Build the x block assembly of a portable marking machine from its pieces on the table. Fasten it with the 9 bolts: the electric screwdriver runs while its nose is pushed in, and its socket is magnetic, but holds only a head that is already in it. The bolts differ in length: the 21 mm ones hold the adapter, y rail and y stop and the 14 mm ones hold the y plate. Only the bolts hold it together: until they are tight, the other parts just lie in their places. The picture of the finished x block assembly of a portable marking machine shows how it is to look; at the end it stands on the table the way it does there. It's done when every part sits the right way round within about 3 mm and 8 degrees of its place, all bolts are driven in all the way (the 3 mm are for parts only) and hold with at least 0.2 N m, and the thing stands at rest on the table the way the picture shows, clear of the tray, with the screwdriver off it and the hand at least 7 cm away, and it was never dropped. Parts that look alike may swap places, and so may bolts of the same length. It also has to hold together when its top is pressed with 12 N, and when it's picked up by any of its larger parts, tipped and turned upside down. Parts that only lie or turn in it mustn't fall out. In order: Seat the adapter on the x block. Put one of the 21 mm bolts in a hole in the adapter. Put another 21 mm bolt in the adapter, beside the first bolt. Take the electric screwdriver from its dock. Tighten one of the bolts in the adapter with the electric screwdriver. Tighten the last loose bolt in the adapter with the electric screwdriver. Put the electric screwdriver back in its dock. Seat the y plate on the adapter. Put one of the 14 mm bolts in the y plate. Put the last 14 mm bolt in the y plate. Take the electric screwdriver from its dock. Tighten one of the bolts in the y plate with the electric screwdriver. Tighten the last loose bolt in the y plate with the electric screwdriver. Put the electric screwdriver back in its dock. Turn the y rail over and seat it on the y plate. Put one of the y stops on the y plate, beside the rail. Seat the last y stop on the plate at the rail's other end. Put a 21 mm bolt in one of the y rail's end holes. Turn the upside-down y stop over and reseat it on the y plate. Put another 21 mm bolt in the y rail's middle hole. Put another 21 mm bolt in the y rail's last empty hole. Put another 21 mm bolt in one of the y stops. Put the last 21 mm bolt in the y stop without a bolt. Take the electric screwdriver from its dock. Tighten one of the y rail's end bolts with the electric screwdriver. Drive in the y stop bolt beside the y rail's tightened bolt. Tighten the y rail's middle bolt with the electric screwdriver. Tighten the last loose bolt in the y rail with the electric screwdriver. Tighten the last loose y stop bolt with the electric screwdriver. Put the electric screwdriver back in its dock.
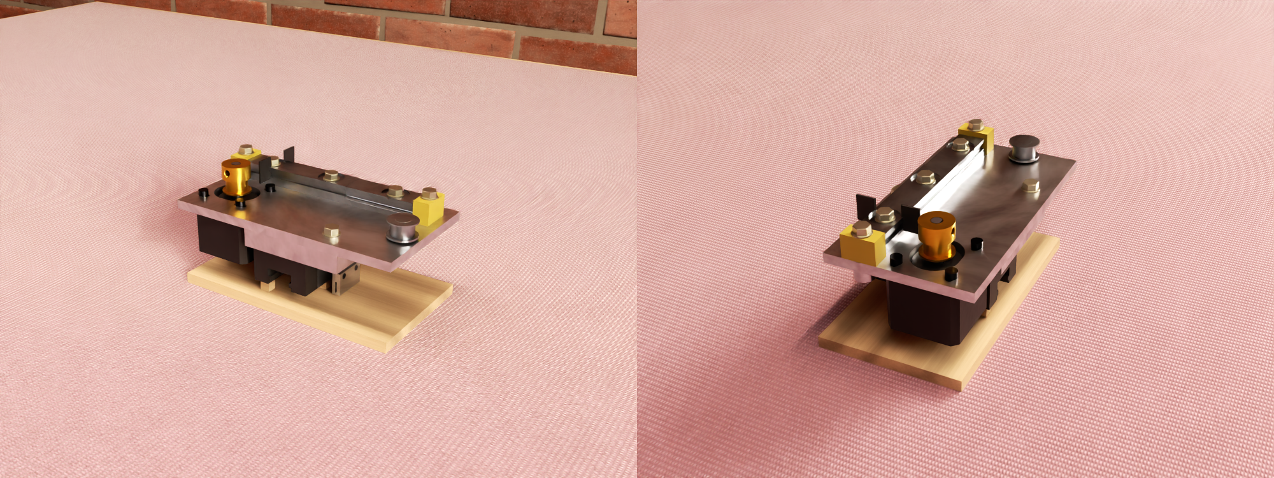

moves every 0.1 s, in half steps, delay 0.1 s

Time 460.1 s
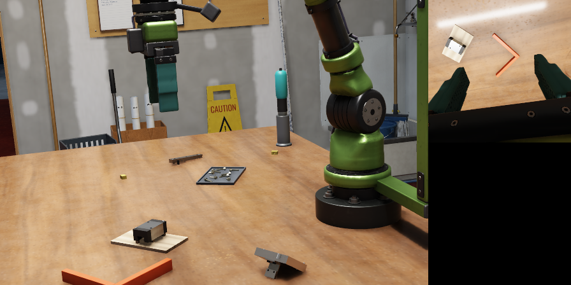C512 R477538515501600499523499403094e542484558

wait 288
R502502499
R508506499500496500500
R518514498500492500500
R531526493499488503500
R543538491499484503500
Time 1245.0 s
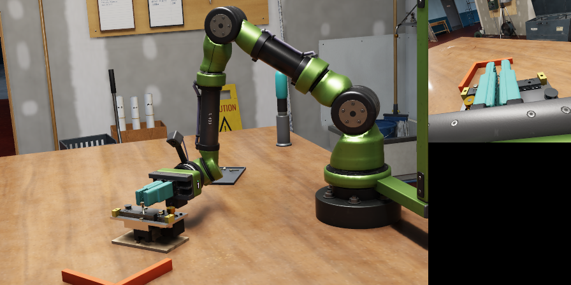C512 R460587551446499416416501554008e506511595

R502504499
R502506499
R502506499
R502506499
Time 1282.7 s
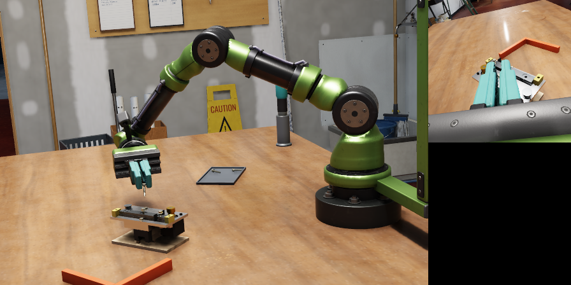C512 R459583564522516404403500478008e498522592

R472512470
R479510478
R486508486
R493504492
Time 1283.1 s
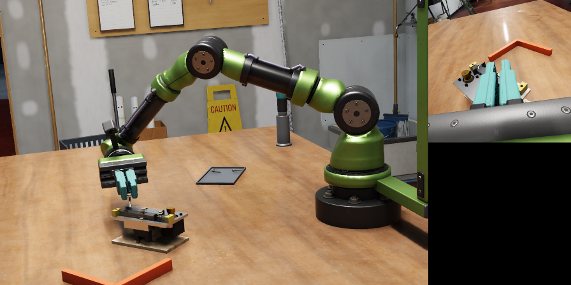C512 R453586557522516404403501478008e495527587

hold
R500500500
hold
hold
R500500500
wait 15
R501502497501500502500
R501504496503500501500
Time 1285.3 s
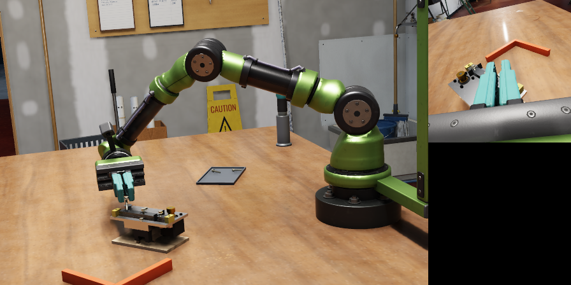C512 R452586556522516404402500478008e495528587

R501506496
R499506498
R500508500
R500508500
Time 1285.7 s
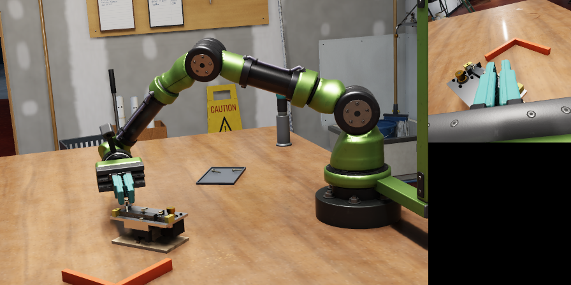C512 R452587555522517404402500478008e495528586

R500508500
R500504500
R500504500
R500504500
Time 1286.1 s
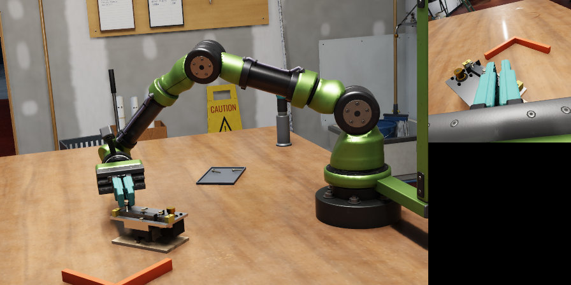C512 R452589555522517404402500478008e494529586

hold
hold
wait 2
Re506496523
hold
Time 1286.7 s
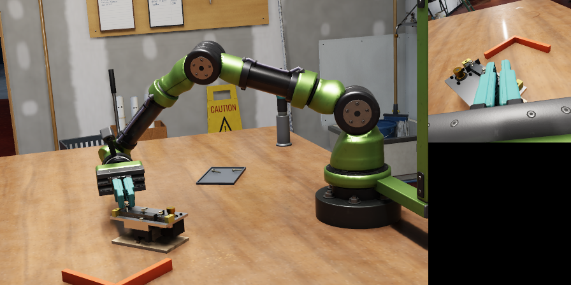C512 R452589555522517404402500478008e494529586

R500500500
R500502500
R500504500
R500504500
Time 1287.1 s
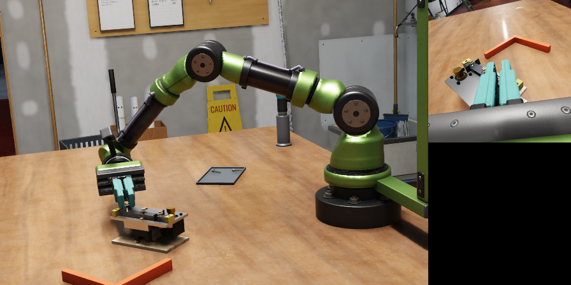C512 R452589555522517404402500478008e495528589

R500504500
hold
hold
hold
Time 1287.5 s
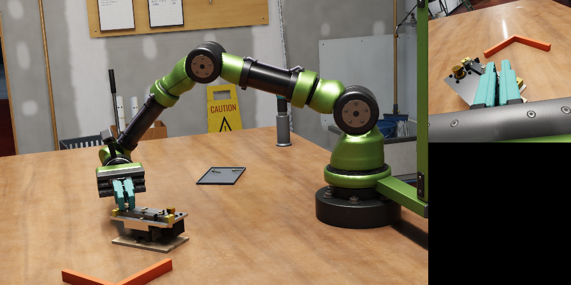C512 R452590555522517404402500478008e495529589

hold
hold
R500500500500500500514
R500500500500500500508
hold
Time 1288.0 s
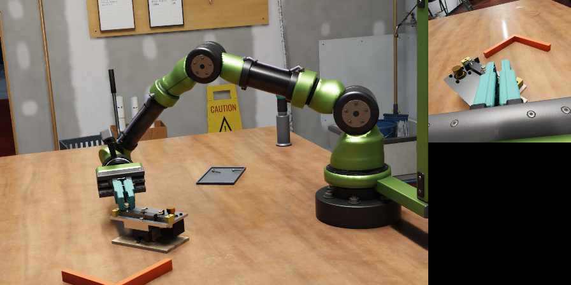C512 R452590555522517404402500478008e495529589

hold
hold
hold
hold
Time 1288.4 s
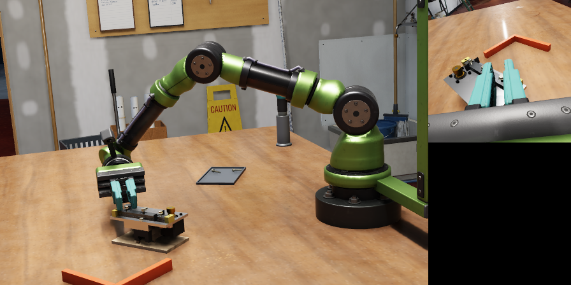C512 R452590555522517404402500478016e495529589

hold
hold
hold
hold
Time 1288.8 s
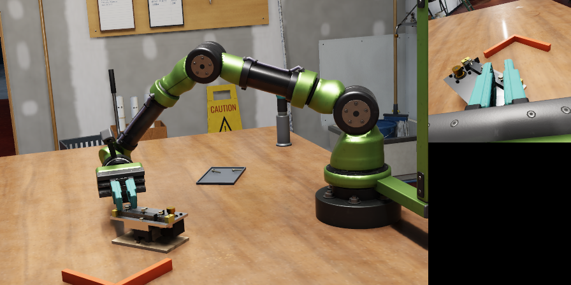C512 R452590555522517404402500478016e495529589

hold
hold
hold
hold
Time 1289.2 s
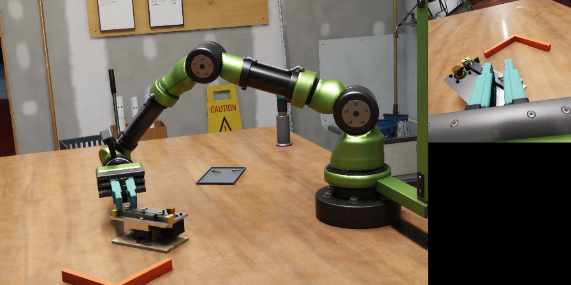C512 R452590555522517404402500478016e495529589

hold
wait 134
R501496502
R499490504
R498480511
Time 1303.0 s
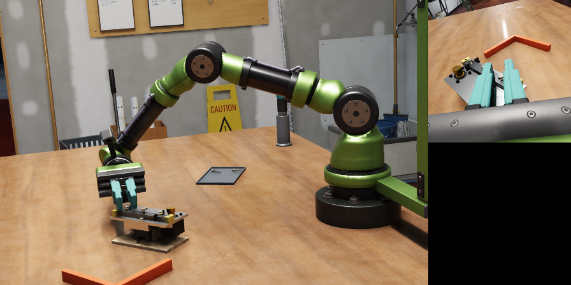C512 R453590556522517404402500478016e495529589

R496468525503502497500
R497456539509508495500
R498446554516514490500
R503444567521520486500
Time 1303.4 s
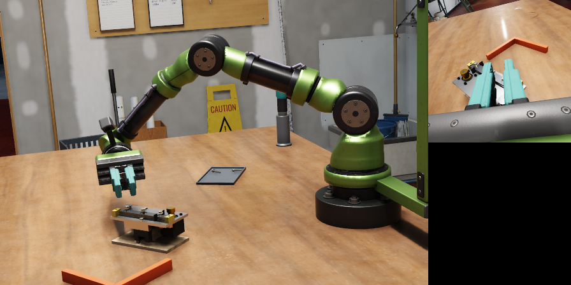C512 R452583561520520404402503480016e497524591

R506448576526526482500
R511454583530532477500
R514460586531536474500
R515466590531538474500
